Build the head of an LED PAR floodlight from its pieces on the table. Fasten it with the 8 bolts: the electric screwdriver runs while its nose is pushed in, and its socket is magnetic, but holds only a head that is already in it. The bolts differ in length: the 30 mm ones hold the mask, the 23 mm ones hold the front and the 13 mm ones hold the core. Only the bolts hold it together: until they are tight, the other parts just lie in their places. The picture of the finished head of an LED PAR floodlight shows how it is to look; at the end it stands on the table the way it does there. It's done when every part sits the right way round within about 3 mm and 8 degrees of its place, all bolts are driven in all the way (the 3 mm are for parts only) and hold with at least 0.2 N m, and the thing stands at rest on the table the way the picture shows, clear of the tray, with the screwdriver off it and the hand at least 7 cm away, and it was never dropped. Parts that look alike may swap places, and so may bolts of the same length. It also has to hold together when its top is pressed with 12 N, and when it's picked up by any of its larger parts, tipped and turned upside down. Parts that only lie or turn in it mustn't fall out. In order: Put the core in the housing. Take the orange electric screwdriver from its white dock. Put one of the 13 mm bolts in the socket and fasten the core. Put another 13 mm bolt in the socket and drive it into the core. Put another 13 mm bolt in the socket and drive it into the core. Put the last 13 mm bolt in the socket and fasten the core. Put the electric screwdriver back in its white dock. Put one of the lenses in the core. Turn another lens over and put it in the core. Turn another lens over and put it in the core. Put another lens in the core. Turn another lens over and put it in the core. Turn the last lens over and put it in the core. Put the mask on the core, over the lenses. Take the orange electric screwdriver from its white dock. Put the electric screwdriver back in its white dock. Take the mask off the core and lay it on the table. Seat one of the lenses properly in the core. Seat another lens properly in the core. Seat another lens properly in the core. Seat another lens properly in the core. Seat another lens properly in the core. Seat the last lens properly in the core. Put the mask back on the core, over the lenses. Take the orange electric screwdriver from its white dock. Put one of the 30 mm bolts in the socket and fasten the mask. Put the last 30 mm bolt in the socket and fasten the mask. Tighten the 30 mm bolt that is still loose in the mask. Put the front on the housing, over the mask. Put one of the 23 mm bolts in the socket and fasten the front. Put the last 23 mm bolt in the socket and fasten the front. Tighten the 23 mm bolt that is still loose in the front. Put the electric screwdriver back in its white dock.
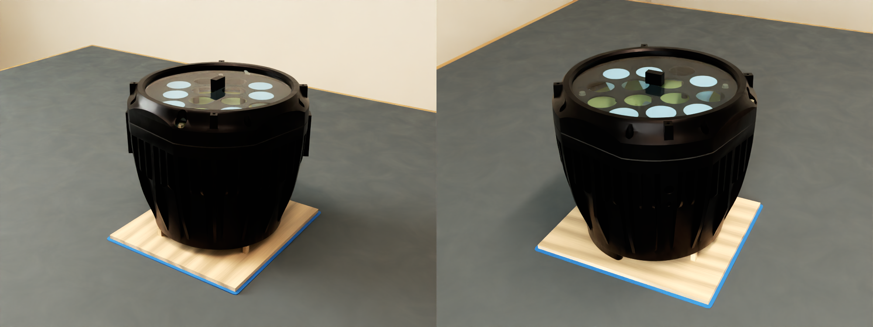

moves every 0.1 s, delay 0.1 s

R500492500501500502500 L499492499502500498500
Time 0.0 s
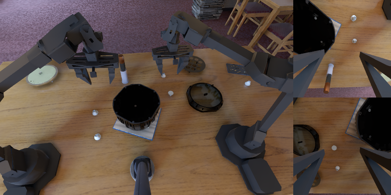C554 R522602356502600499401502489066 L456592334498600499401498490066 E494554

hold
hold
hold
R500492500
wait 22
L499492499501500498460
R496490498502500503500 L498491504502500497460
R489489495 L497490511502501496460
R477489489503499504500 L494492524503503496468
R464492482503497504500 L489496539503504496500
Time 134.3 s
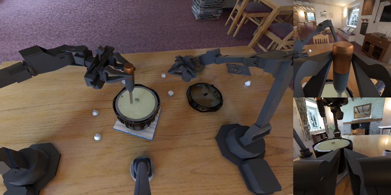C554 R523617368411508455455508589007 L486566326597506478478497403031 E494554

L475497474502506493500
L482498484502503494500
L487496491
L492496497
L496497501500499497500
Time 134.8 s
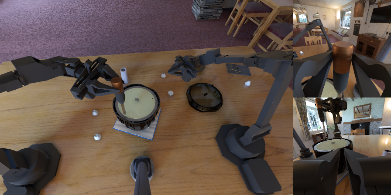C554 R523616368411508455455508589007 L479572318596502471471499404031 E494554

L498496502
L498494502
hold
hold
hold
hold
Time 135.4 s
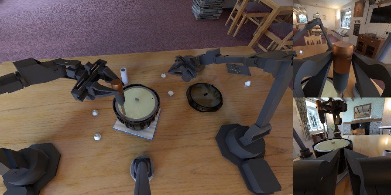C554 R523616368411508455455508589007 L479573318596502471471498404031 E494554

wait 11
L498492502
L498494502
L497496502
L496498501
L496499501
L497499501
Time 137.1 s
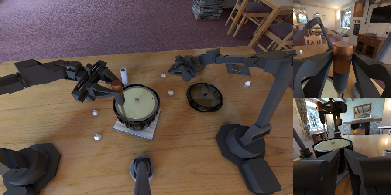C554 R523616368411508455455508589007 L478575318596502471471499404031 E494554

L497498502
L498498502
L498497503
L499493504
L498490504
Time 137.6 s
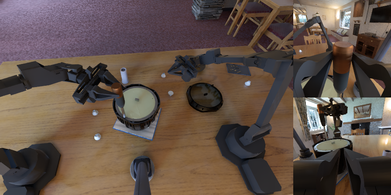C554 R523616368411508455455508589007 L478577318596502471471498404031 E494554

L496488502
L495488499
L496488496
L498487495
L501486497
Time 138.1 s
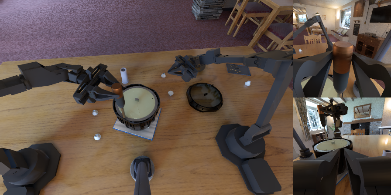C554 R523616368411508455455508589007 L478577318596502471471498404031 E494554

L502486499
L500486502
L498486502
L496487500
L494487499
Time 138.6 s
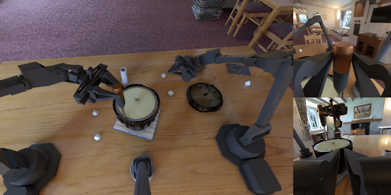C554 R523616368411508455455508589007 L478577318596502471471498404031 E494554

hold
hold
hold
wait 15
R502488503504500501500 L496488499
R504495509505500500500 L498491499
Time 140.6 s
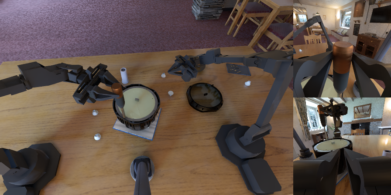C554 R523616368411508455455508589007 L478577318596502471471498404031 E494554

R509503516507500497500 L500493499
R517510527511501494500 L501494499
R526518536514501490500 L502496499501500498500
R535522545518501487500 L502500500501500499500
R543525551520501484500 L502504501500500501500
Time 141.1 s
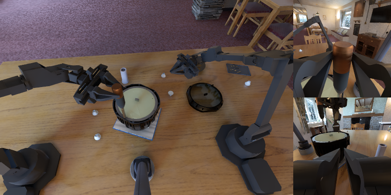C554 R528621374413520456455503589007 L478578318596502471471498404031 E494554

R548526554520501483500 L501508501500500502500
R552525554519501482500 L501513501501500503500
R555524553518501482500 L501517501501500504500
R558522550518502481500 L500519502501500505500
R561519548517502481500 L500518502
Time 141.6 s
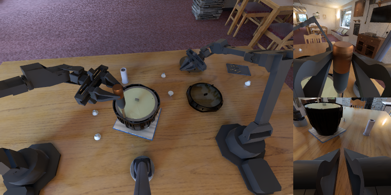C554 R550635395422553465455493589007 L478579318596503471471498404031 E494554

R563516547516502481500 L501518502
R565514545515502482500
R567512543514502482500
R569510541514503481500
R571508539513503481500
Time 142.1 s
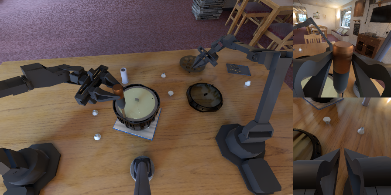C554 R572643409437574476455490589007 L478579318596503471471498404031 E494554

R572505537512503481500
R573503534511503481500 L500518502
R575502532511503481500
R576500529511503480500
R577498526510504480500
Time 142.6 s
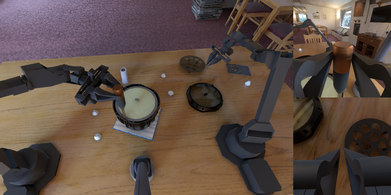C554 R602648422460591489456491589007 L478580318596503471471497404031 E494554

R578496522509504480500
R579493519508504480500
R580490516508504480500
R580488513508504480500
R578488511507504481500
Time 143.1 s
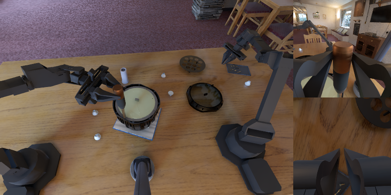C554 R629649427482598497458495591007 L479580318596503471471497404031 E494554

R571493510506504482500
R561500508505504485500
R546509504504502488500
R532515501502501492500
R520517500
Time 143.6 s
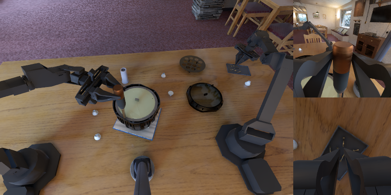C554 R654652429503600502462499593007 L479580318596503471471497404031 E494554

R512518499
R508512499
R506505500 L499516501
R505500500
hold
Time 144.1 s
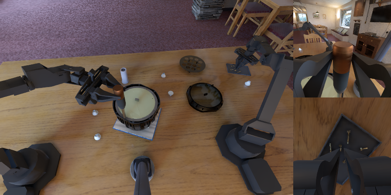C554 R656659428504600501462500593007 L479580318596503471471497404031 E494554

hold
hold
hold
hold
hold
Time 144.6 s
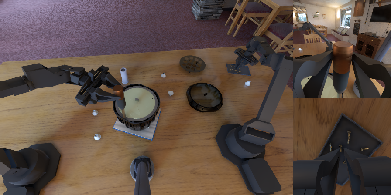C554 R656659428504600501462500593007 L479580318596503471471498404031 E494554

hold
L499514501501500503500
hold
hold
hold
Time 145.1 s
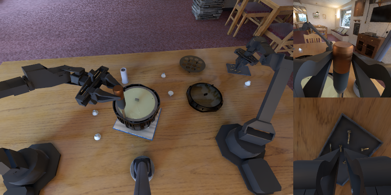C554 R656659428504600501462500593007 L478580318596503471471497404031 E494554

L500514501
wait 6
L500512501
L500506501501499502500
L499499501502499500500
L498492500502499498500
L498486499502500497500
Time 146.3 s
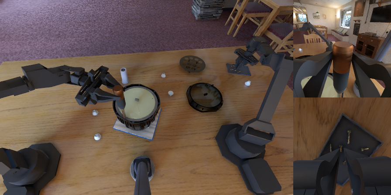C554 R656659428504600501462500593007 L478580318596503471471498404031 E494554

L497481499503500496500
L497476498
L498472498
L497466498
L497459497503500495500
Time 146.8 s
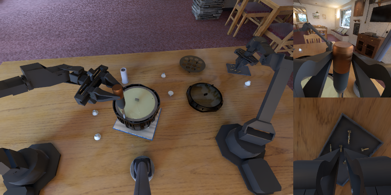C554 R656659428504600501462500593007 L478578318596503471471497404031 E494554

L496458496
L496462496
L496467496
hold
hold
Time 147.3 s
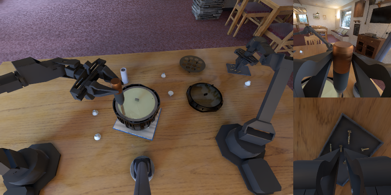C554 R656660428504600501462501593007 L478572318596502471471498404031 E494554

R503493502502500499500
hold
hold
R503493501
hold
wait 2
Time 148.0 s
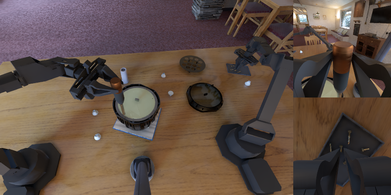C554 R656660428504600501462501593007 L478572318596502471471498404031 E494554

hold
hold
hold
hold
hold
hold
R503491502
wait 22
R505493502 L500480499502500497500
R506496502 L504481502501499498500
R507499502 L510479510501497499500
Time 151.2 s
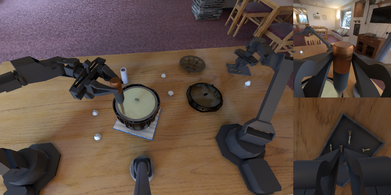C554 R656660428504600501462501593007 L478571318596503471471498404031 E494554

R506501502 L518478519501495500500
R505503501 L527477530501492501500
R504503501 L534477540501489502500
L539477548501487502500
L541477554501485501500
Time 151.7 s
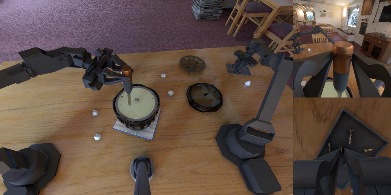C554 R657663428505600502462500593007 L487568329598507480481496402031 E494554

R504496501 L542474559502483500500
R504494501501500499493 L543471563502480498500
L542468563502479496500
L539467559503480493500
L533469550503482492500
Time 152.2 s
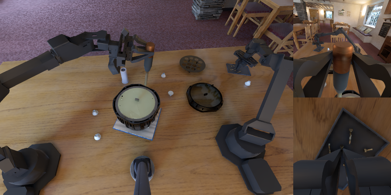C554 R657663428505600502462500593002 L505564357599510508509494401031 E494554

L528471540503484491500
L520474526503488491500
L513477514504492492500
L507485505503495495500
L504491499502498497500
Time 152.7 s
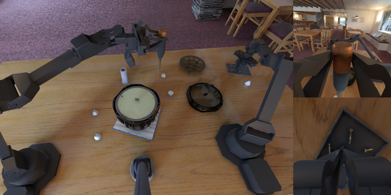C554 R657663428505600502462500593002 L513563369597505524524494403031 E494554

L502491497
hold
L499488495501500497500
hold
hold
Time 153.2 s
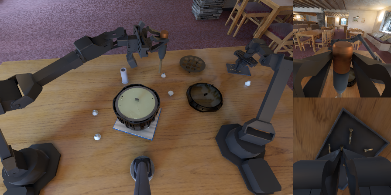C554 R657663428505600502462500593002 L514565370597505525525494403031 E494554

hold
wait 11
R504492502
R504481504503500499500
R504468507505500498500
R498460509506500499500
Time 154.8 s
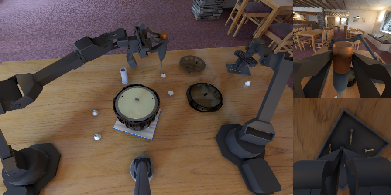C554 R657662428505600501462501593002 L514565370597505525526494404031 E494554

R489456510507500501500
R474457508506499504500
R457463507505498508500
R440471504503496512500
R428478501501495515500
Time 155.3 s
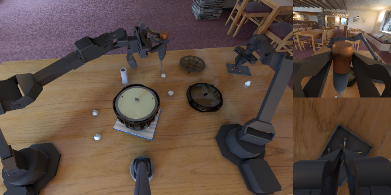C554 R650656429498600502462497592002 L514565370597505525526494404031 E494554

R423480498501495516500
R421479496501496517500
R421477494500496517500
R422476492500496518500
R423475490499496518500
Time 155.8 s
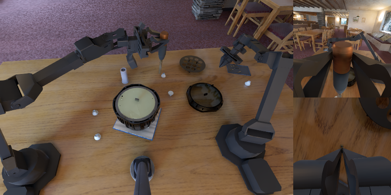C554 R618655426473596496457492590002 L514565370597505525526494404031 E494554

R424474487499496518500
R425473484498496518500
R426471481497497518500
R427469478496497519500
R427467475496497519500
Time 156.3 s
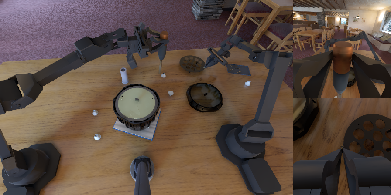C554 R592652420454588488456489589002 L514565370597505525526494404031 E494554

R424465470495496520500
R421464465494496521500
R421462462493496521500
R425462460492496520500
R431460460492497520500
